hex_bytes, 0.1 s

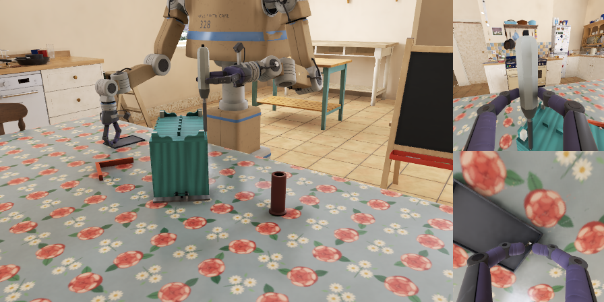R -474 483 1467, 0 100 -1, -23 -1 -97, 10, tips 0 -13 130, 0 13 131. L -59 156 1024, -78 4 -62, -63 0 78, 23, tips 0 20 145, 0 -19 146. Base. Camera 494, 0 33 94, 100 1 0

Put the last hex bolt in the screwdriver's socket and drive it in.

800800800800800800EBB800800800800800800800800800800800800EED800800800800800800800800800
